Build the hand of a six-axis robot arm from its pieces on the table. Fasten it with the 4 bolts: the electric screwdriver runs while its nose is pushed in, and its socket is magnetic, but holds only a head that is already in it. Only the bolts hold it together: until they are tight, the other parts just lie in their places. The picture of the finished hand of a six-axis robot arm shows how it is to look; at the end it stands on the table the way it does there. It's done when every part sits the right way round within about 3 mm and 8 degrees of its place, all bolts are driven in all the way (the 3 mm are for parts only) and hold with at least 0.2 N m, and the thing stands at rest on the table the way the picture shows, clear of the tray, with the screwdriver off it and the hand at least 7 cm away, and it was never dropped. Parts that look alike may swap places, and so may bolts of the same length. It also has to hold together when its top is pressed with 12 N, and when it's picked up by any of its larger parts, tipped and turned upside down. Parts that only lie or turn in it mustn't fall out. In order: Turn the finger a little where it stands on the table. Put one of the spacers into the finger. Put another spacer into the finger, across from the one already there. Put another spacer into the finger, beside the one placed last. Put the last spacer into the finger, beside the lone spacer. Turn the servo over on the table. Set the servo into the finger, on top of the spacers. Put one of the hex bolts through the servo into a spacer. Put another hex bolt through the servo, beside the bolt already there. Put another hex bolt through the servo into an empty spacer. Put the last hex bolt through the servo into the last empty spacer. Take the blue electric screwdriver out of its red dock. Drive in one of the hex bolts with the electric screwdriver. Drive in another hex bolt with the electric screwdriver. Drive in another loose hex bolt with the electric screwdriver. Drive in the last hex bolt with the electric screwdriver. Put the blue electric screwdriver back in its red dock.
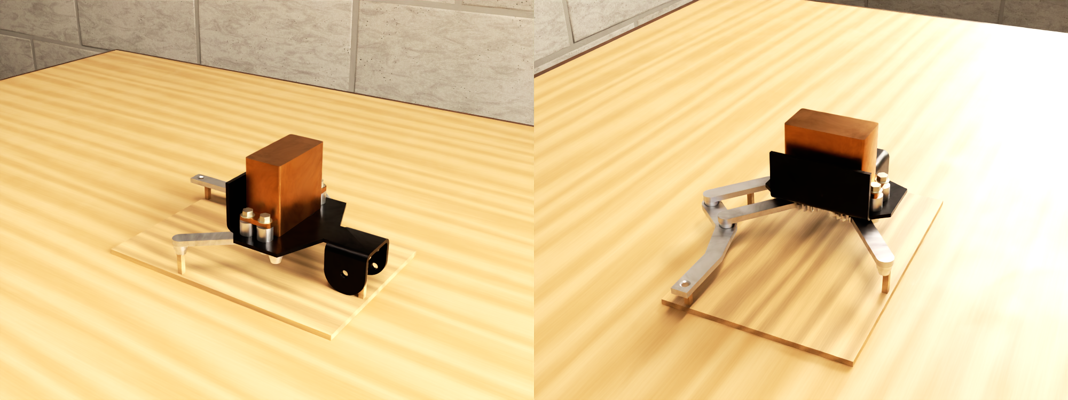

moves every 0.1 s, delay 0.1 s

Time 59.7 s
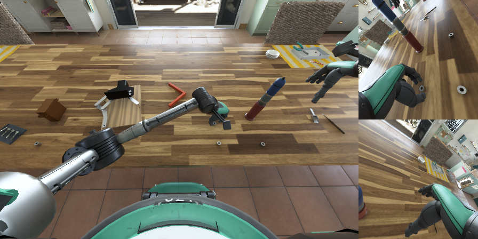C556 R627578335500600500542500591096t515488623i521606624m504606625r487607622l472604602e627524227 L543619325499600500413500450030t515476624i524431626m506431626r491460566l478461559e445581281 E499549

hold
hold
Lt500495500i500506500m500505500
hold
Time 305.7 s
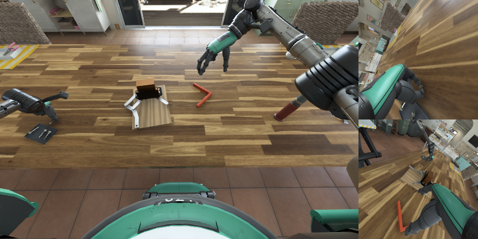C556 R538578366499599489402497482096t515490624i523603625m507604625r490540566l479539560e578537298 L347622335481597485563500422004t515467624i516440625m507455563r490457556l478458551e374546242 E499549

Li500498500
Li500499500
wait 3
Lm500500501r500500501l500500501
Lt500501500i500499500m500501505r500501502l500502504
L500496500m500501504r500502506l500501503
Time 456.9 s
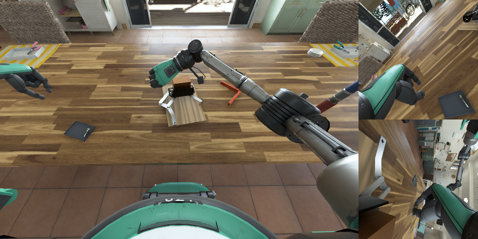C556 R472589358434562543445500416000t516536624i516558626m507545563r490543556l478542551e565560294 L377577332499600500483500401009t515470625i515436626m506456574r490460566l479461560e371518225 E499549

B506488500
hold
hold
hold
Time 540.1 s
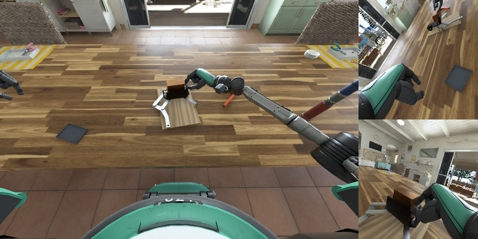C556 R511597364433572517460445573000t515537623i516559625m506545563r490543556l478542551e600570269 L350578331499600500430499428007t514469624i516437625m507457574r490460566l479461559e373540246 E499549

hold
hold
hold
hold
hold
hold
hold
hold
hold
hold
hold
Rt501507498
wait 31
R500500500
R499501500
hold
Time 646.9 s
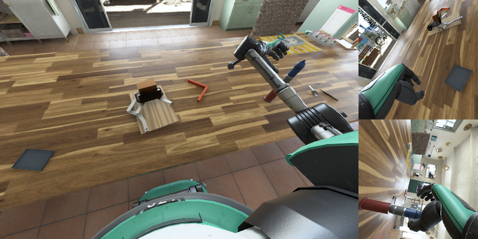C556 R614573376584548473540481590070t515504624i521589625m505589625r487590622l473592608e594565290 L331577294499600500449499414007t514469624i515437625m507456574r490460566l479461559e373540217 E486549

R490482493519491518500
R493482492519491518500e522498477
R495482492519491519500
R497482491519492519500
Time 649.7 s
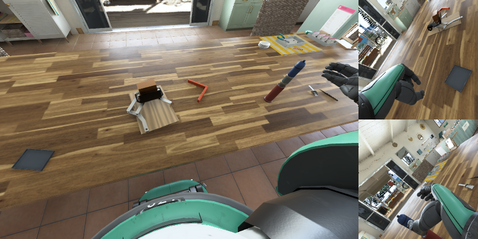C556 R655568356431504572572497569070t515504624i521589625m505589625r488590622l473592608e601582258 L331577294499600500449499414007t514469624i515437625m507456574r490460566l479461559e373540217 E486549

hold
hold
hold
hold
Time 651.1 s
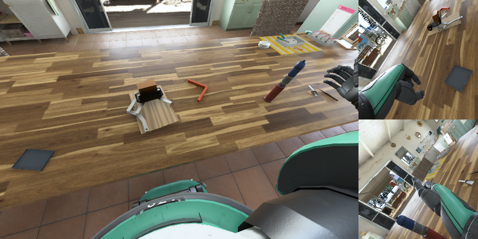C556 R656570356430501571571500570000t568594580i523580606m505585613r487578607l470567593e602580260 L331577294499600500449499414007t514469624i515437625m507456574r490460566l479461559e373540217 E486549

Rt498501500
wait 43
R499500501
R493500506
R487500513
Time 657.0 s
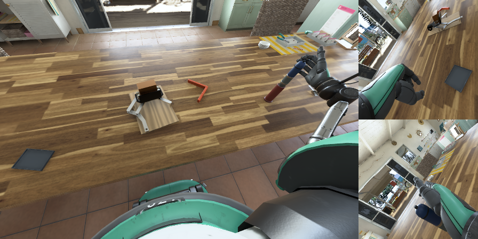C556 R632570376430501572572500570000t564596580i523579604m505583610r487577605l468568591e591588264 L331577294499600500449499414007t514469624i515437625m507456574r490460566l479461559e373540217 E486549

R484500502m500495497r500495497
R486500499t499501500i500496497m500495497r500496497l501497497
R487500498t497501499i499496498m500495498r500496498l500497498
R489499498t496502499i499496497m500495497r501496497l500497498
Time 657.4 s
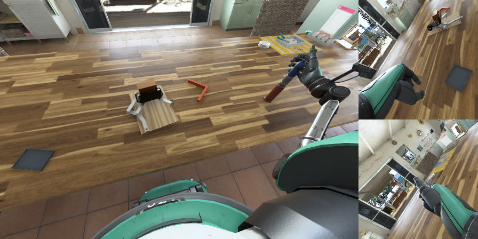C556 R625570377430501572572500570000t564596580i523573600m505576606r487571601l469563587e588590263 L331577294499600500449499414007t514469624i515437625m507456574r490460566l479461559e373540217 E486549

Rt496502499i500495497m500495497r501496497l500497498
Rt495502499i500496497m500495497r500496497l500497498
Rt495502499
Ri500497497m500496497r500496497l500497498
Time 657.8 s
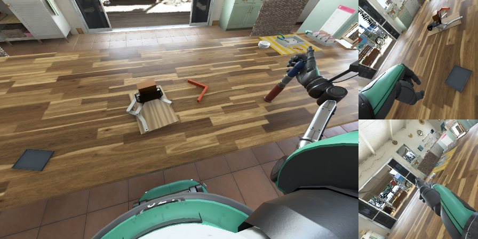C556 R622569377430501571571500570000t559598579i523567597m505570603r488566597l469560585e587591262 L331577294499600500449499414007t514469624i515437625m507456574r490460566l479461559e373540217 E486549

Ri500496497m500496496r500496497
Ri500496497m500495496r500496497l501497498
Rt499501500i500496497m500496496r500496497l501497498
Rr500498498l500499499
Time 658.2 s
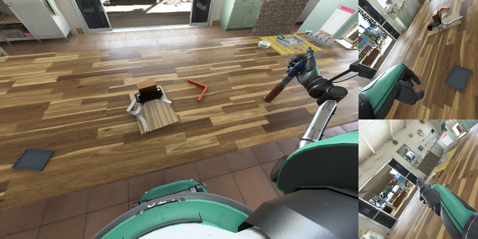C556 R622569377430501571571499570000t556599578i522563593m505564598r487561594l469559584e587591262 L331577294499600500449499414007t514469624i515437625m507456574r490460566l479461559e373540217 E486549

Ri500498498m500497498r500498498l500499499
Ri500498498m500498497r500498498
Ri500498498m500498497
Ri500498498m500498497r501498498
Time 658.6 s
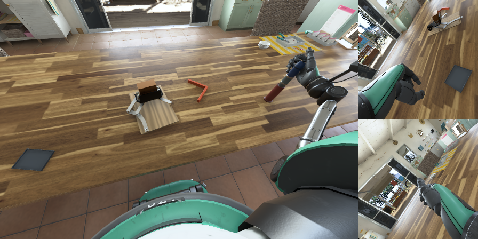C556 R622569377430501571571499570000t555600578i522560590m505560595r487558591l470559584e587591262 L331577294499600500449499414007t514469624i515437625m507456574r490460566l479461559e373540217 E486549

Ri500498498m500498497
Ri500498498m500498497r500498498
Ri500498498m500498497r500498498
Ri500498498m500498497r500498498
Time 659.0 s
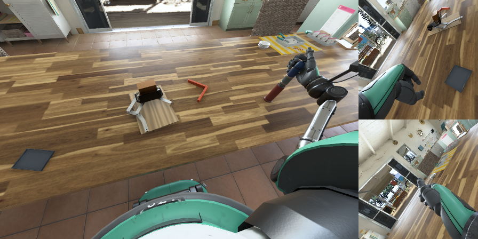C556 R622569377430501571571499570000t555600578i523557587m505558590r488555588l470559584e587591262 L331577294499600500449499414007t514469624i515437625m507456574r490460566l479461559e373540217 E486549

Ri500498498m500498497r500498498
Ri500498498m500498497r500498498
Ri500498498m500498497r500499498
Ri500499498r500499498
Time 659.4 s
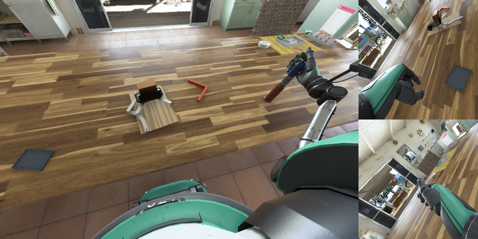C556 R622569377430501571571499570000t555600578i523555585m505556587r488553586l470559584e587591262 L331577294499600500449499414007t514469624i515437625m507456574r490460566l479461559e373540217 E486549

Ri500499498m500499497r500499498
Ri500499497m500499497r500499498
Rr500499498
Ri500499497m500499497r500499498
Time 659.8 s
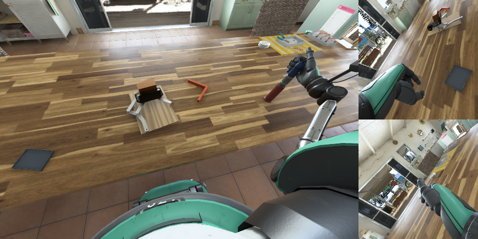C556 R622569377430501571571499570000t555600578i522553582m505554584r488552584l470559584e587591262 L331577294499600500449499414007t514469624i515437625m507456574r490460566l479461559e373540217 E486549

Rm500499497r500499498
Ri500499498r500499498
Ri500499498m500499497r500499498
Ri500499497r500499498
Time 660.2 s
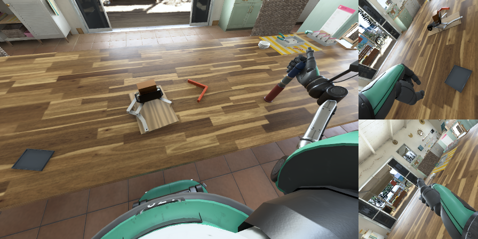C556 R622569377430502571571499570000t555600578i522552580m505553583r488551583l470558584e587591262 L331577294499600500449499414007t514469624i515437625m507456574r490460566l479461559e373540217 E486549

Rm500499497r500499498
Rm500499497r500499498
Ri500499497
Rm500499497r500499498l500499499
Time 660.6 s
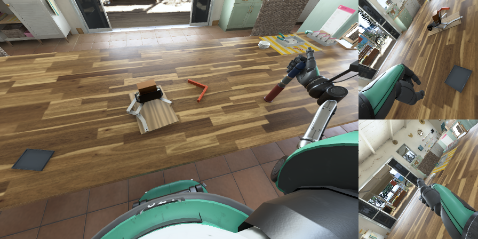C556 R622569377430502571571499570000t555600578i522551579m505552582r488550582l470558583e587591262 L331577294499600500449499414007t514469624i515437625m507456574r490460566l479461559e373540217 E486549

hold
Ri500499497m500499497r500499498
Rl500499499
Rm500499497r500499498
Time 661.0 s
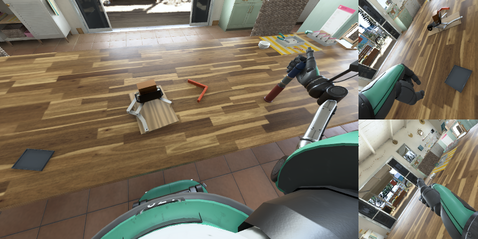C556 R622569377430502571571499570000t555600578i522550578m505551581r488549581l470558583e587591262 L331577294499600500449499414007t514469624i515437625m507456574r490460566l479461559e373540217 E486549

Ri500499497
Rm500499497r500499498
hold
Rm500499497r500499498
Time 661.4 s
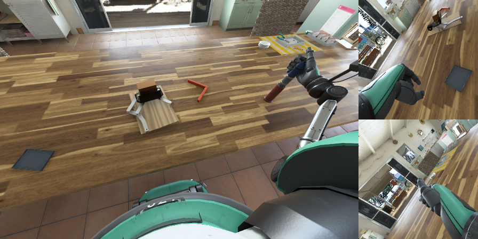C556 R622569377430502571571499570000t555600578i522549577m505551581r488548581l470558582e587591262 L331577294499600500449499414007t514469624i515437625m507456574r490460566l479461559e373540217 E486549

Ri500499497l500499499
Rr500499498
Rm500499497
Rr500499498
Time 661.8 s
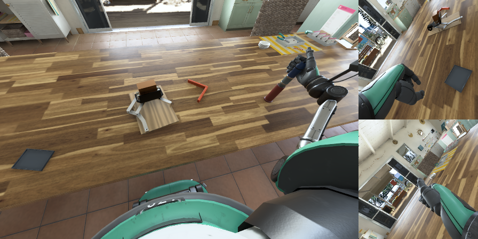C556 R622569377430502571571499570000t555600578i522548577m505550580r488548580l470557582e587591262 L331577294499600500449499414007t514469624i515437625m507456574r490460566l479461559e373540217 E486549

hold
Ri500499497m500499497r500499498
hold
hold
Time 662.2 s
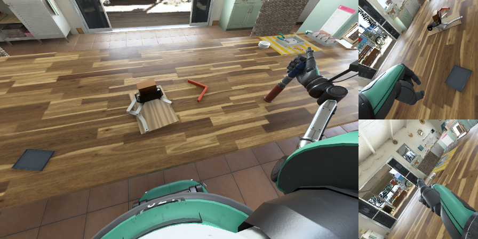C556 R622569377430502571571499570000t555600578i522548576m505549580r488547580l470557582e587591262 L331577294499600500449499414007t514469624i515437625m507456574r490460566l479461559e373540217 E486549

Rm500499496r500499497
hold
hold
Ri500500497
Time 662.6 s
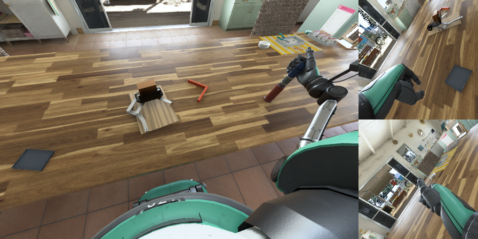C556 R622569377430502571571499570000t555600578i522547576m505548579r488546579l470557582e587591262 L331577294499600500449499414007t514469624i515437625m507456574r490460566l479461559e373540217 E486549

Rl500499499
Rr500499497
Ri500500497
hold
hold
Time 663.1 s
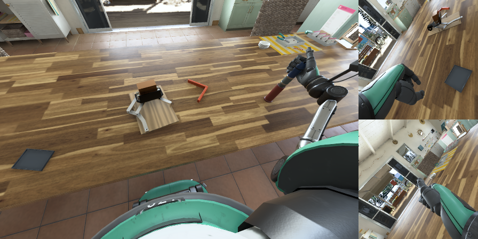C556 R622569377430502571571499570000t555600578i522547576m505548579r488545579l469557581e587591262 L331577294499600500449499414007t514469624i515437625m507456574r490460566l479461559e373540217 E486549

Ri500500497
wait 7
Ri500500497
hold
hold
hold
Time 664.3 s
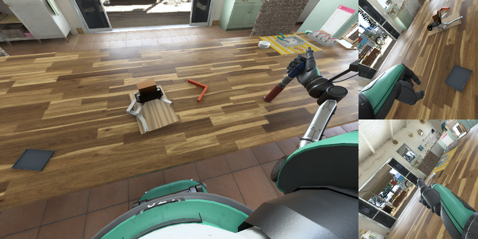C556 R622569377430502571571499570000t555600578i522546575m505548579r488545578l470556581e587591262 L331577294499600500449499414007t514469624i515437625m507456574r490460566l479461559e373540217 E486549

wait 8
R499500499m500500496
hold
hold
Ri500500497m500500496
Rr500499497
hold
hold
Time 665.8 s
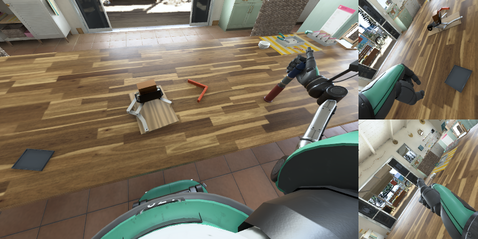C556 R622569377430502571571499570000t555600578i522546575m505547579r488545578l470556581e587591262 L331577294499600500449499414007t514469624i515437625m507456574r490460566l479461559e373540217 E486549

Ri500500497m500500496
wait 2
R500499499 L501501500500500499500
R502497502500501502500m500500496 L505504504500498496500
R504493504 L511508510500497493500
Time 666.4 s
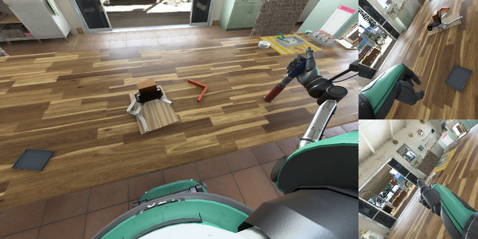C556 R622569377430502571571499570000t555600578i522546575m505547579r488544578l470556581e587591262 L331577294499600500449499414007t514469624i515437625m507456574r490460566l479461559e373540217 E486549

R505486505 L519513517501495488500
R505479504i500500497m500500496r500499497 L526518522501493483500
R503471502m500500496l501499499e512492502 L530521525501492480500
R501465501 L532522526501491480500
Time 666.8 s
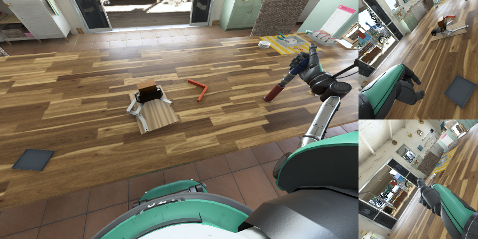C556 R624565379430501571571501570000t555600578i522545574m505546578r488543577l470556581e589589264 L339582300515599500455507411007t514469624i515437625m507456574r490460566l479461559e374545220 E486549

R500462500i500500497m500500496l500499499 L532523527501491480500
R500463500r500500497 L532523527501491479500
R500462499l500499499 L532524527501491479500
R498463499m500500496r500500497 L533525526501491479500
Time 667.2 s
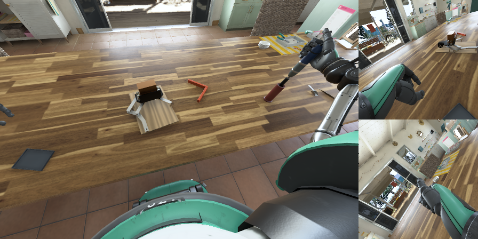C556 R624551379430500572572501570000t555600578i522544574m505545577r488542577l470555580e594585265 L353591312542591505470519406007t514469624i515437625m507456574r490460566l479461559e377553225 E486549

R490467497500498500500i500500497 L533524526502491479500
R479472496500496500500r500500497l500499499 L532523526502491480500
R464479494500493499500m500500496 L531522526501492481500e513521510
R453484492500490499500i500500497r500500497 L528521523501493483500
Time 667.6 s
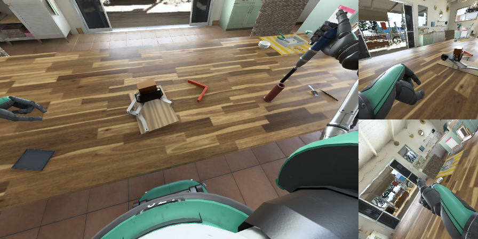C556 R620538378429500570570501571000t555600578i522544573m505544577r488542576l470554580e597582266 L368600323565575512489526404007t514469624i515437625m507456574r490460566l479461559e382564229 E486549

R448488491499489499500m500500496l500499499 L521516517501494486500
R448488491499489499500r500500497 L514511511501496491500
R448489491500489499500i500500497m500500496r500500497 L507505505500498496500
R448490491500489499500 L503501502500499499500
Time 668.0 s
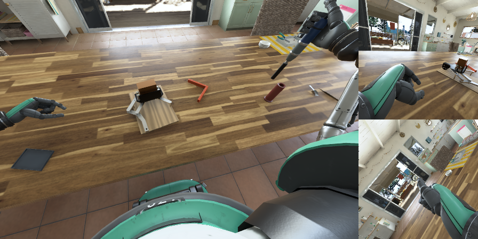C556 R600532375420501560560501580000t555600578i522543573m505543577r489541576l470554579e596584265 L378606330578560519502528404007t514469624i515437625m507456574r490460566l479461559e387570232 E486549

R448491491500489499500r500500497l500499499
R447492491499489499500i500500497m500501495
R447492491500489499500r500500497
R447492491500489499500
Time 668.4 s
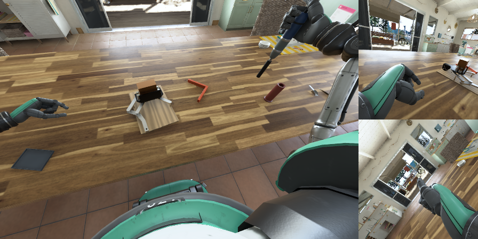C556 R579529371412501547547501588000t555600578i522543572m505543576r489540575l470553579e594586265 L379606331578559519503528404007t514469624i515437625m507456574r490460566l479461559e387570232 E486549

R447493491500489499500i500500496m500501495r500500497
R447494491499489499500 L500500499
R447496491500489499500
R446497491500489499500t501499500m500501495r500500497
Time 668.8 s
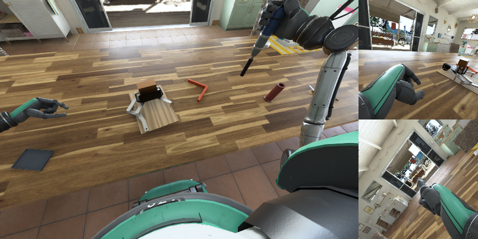C556 R557527368406502534534501594000t555600578i522542572m505542576r489539575l470553579e591586267 L379607331578559519503527404007t514469624i515437625m507456574r490460566l479461559e387570232 E486549

R446498490500489499500t504498501
R447497490500489499500t505498501
R447498491499489499500m500501495r500500496
R446498492499489499500l500499499
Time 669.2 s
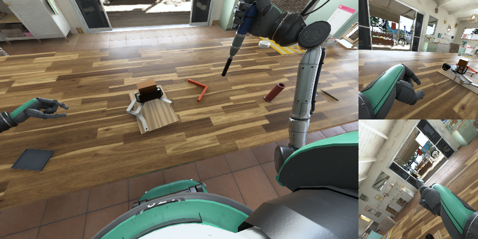C556 R535526364402502519519500598000t558599579i522542571m505542575r489539574l470553579e588586271 L379607331578559519503527404007t514469624i515437625m507456574r490460566l479461559e387570232 E486549

R446499491500490499500
R446499491500490499500m500501495
R447500491500489499500
R447501492500489499500
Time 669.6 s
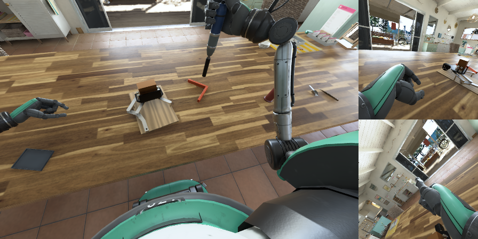C556 R512526360400503504504501600000t560598579i522542571m505541575r489538573l470552578e583586278 L379607331578560519503527404007t514469624i515437625m507456574r490460566l479461559e387570232 E486549

R447502492500490499500m500501495
R446502492500490499500
R446503492500490499500
R445504492500490499500i500500496
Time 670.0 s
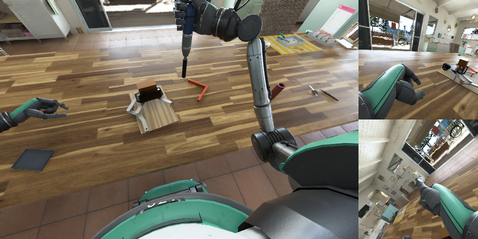C556 R490527356401503489489501599000t560598579i522542571m505541575r489538573l470552578e574585285 L379607331578560519503527404007t514469624i515437625m507456574r490460566l479461559e387570232 E486549

R446505492500490499500
R446506492500490499500r500500496
R446507492499490499500
R446508492500490499500m500501495
